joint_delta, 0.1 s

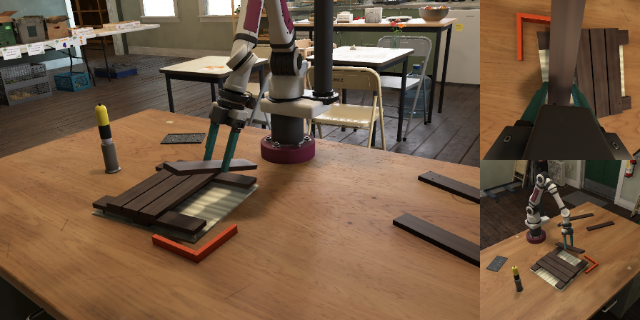R joints -15 20 126 -44 26 43, 376 40 119, 31 -16 -94, -6 -99 15, 47. Camera 1049 673 506, -71 -59 -38, -62 78 -7

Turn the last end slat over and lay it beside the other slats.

R534554435597555305490
